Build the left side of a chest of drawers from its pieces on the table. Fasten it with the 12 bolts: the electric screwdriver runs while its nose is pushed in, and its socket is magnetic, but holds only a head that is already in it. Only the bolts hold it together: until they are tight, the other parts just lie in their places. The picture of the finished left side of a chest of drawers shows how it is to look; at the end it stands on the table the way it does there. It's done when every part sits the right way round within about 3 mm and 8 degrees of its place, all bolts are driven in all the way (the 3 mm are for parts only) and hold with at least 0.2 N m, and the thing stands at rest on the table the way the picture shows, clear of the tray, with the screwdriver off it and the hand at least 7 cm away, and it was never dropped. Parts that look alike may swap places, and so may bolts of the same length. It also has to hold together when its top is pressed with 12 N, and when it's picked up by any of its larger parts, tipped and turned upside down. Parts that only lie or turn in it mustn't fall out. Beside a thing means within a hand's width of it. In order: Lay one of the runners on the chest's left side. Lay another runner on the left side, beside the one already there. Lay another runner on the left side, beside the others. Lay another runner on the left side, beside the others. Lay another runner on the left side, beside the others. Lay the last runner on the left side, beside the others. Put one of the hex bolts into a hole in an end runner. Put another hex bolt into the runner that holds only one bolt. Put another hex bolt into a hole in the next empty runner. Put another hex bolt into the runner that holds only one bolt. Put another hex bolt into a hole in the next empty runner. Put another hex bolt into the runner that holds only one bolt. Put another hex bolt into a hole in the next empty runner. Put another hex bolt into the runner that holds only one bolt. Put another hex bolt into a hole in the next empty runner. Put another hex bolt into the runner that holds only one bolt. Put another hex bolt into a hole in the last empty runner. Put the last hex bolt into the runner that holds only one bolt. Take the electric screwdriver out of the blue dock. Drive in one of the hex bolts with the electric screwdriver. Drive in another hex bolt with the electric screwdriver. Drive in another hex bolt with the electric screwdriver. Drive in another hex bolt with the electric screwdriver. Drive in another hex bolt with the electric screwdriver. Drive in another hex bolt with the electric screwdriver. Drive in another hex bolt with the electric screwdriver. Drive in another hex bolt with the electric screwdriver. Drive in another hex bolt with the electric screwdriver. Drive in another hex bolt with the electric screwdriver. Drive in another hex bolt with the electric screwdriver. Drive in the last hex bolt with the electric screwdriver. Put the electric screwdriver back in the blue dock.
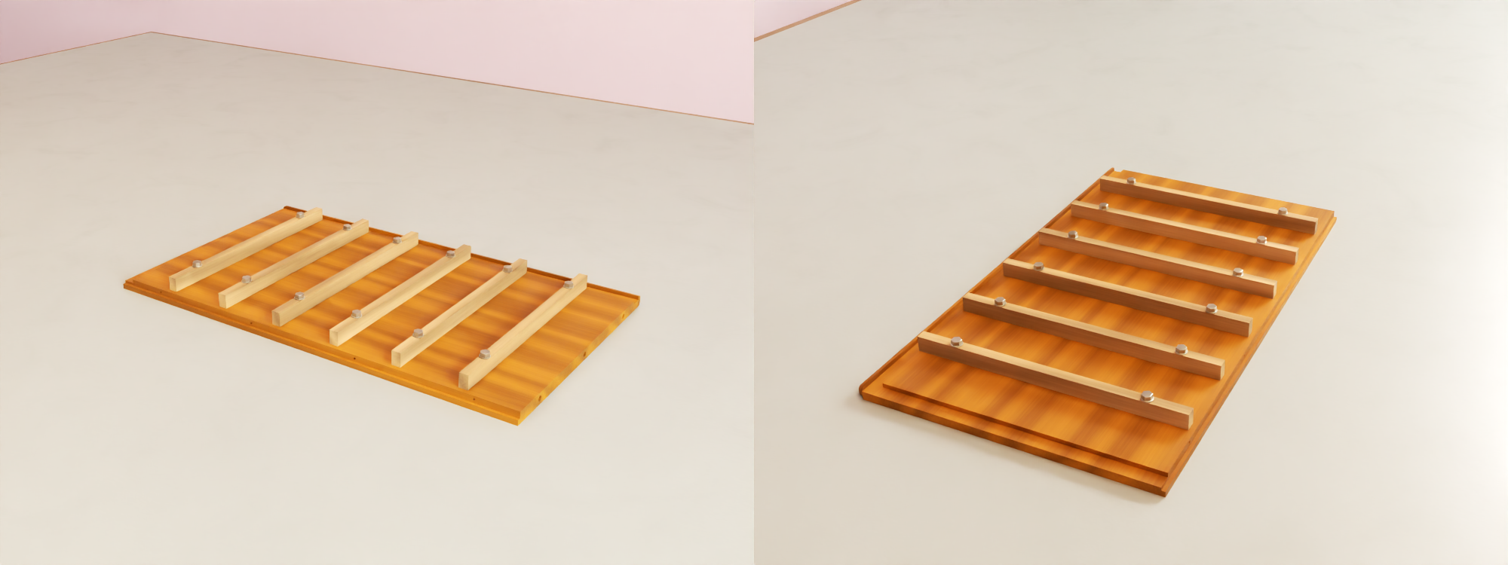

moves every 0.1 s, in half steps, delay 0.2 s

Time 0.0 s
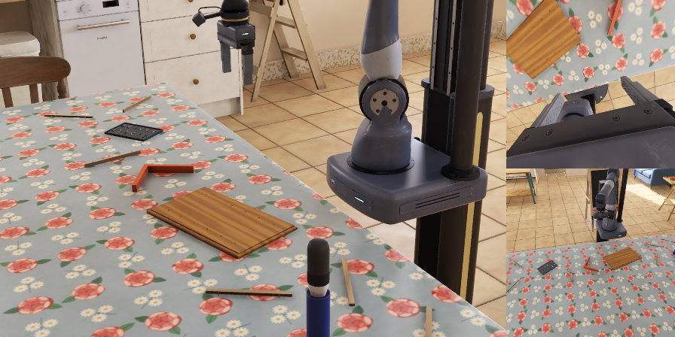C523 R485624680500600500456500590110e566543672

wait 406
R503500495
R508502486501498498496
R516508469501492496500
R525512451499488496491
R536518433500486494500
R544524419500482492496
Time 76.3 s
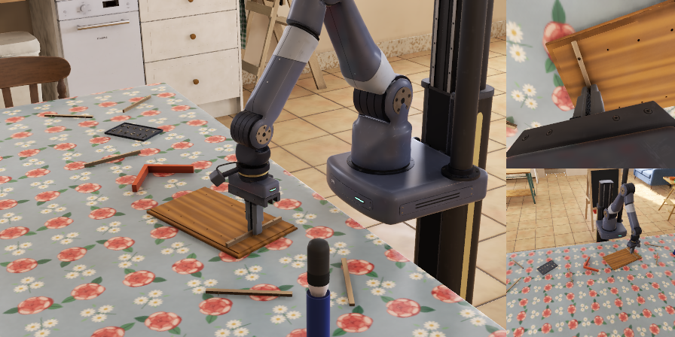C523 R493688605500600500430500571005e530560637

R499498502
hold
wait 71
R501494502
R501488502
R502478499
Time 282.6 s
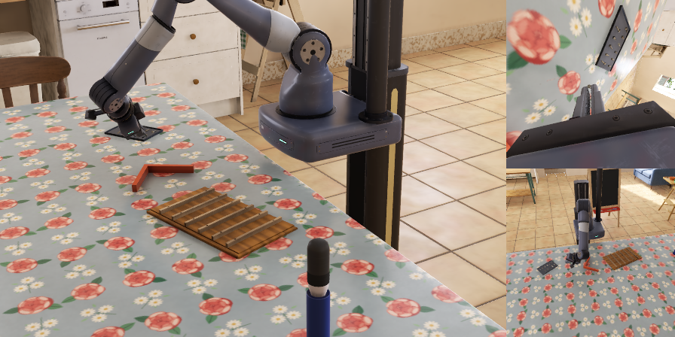C523 R416676731519568571471435570006e454569703

R554496421504512540500
R554496419499512541500
R557496416497512543500
R555496415495510544500
R555496415492510545500
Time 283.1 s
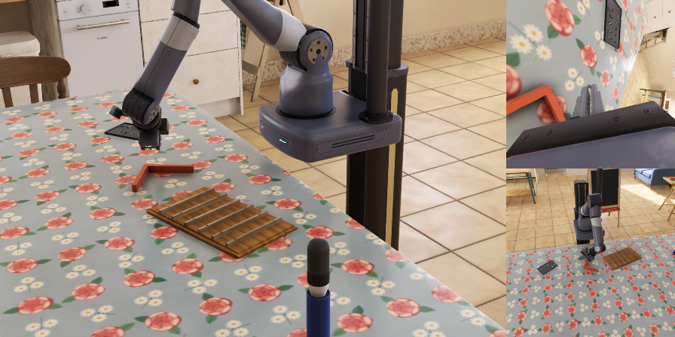C523 R431675708501567574506426567006e467562687

R554494419486512544500
R556494420482512543500
R557496418480512544500
R557498418476512543500
R557496418470514542500
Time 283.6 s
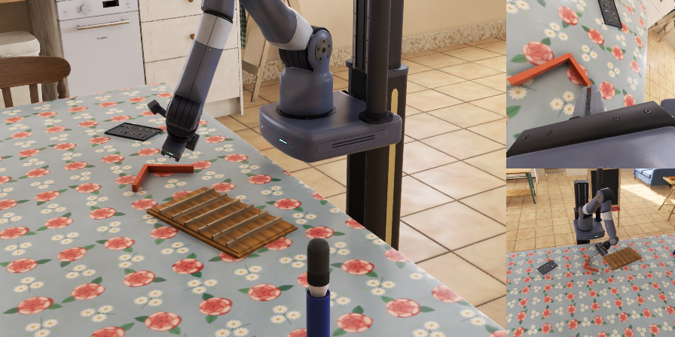C523 R446674684479570569542443571006e483557673

R551496423468514537500
R547498425468516535500
R539506438471514530500
R531516454476510521500
R520526470482508512500
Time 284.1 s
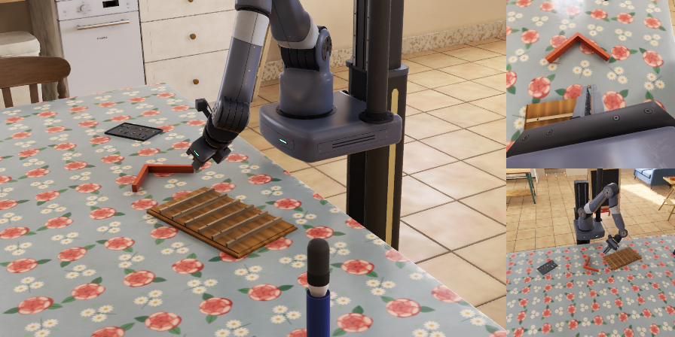C523 R460673661459573554566483573006e500554664

R509530488492504506500
R503528497
R502520501498500499500
R501510502
hold
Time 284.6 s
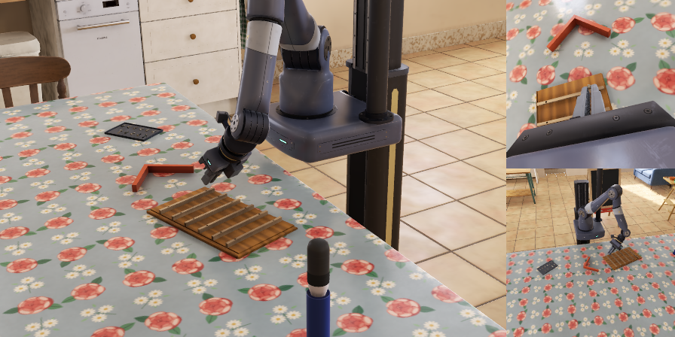C523 R465680654453575548571500570006e504559659

hold
hold
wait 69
R499504504
R498512506
R498514506
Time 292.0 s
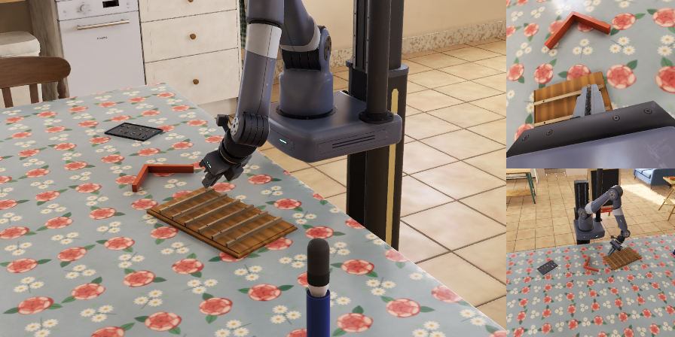C523 R465681654454575547572500570006e504559658

hold
hold
hold
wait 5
R499502502
R500506500
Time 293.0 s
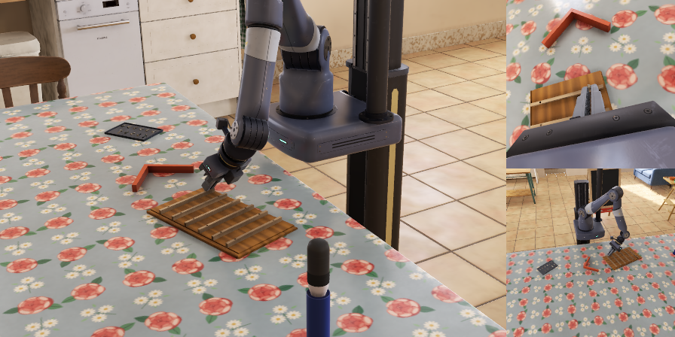C523 R465683655454575547572500570006e503561657

R500508500
R499508502
R499508502
R501508502
R501506502
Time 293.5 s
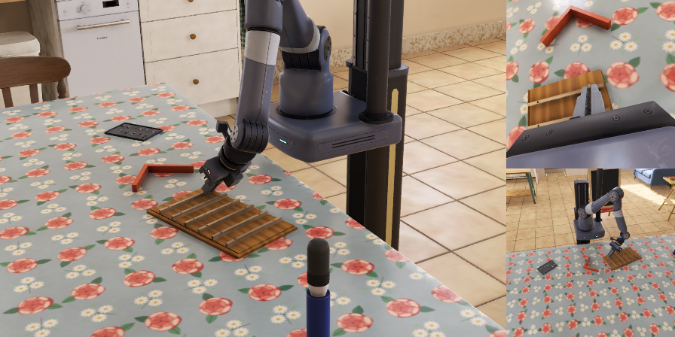C523 R465685654454575547572500570006e503562656

hold
R499502502
hold
hold
R499500502500500500500
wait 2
R499500502500500500515
R499500502500500500510
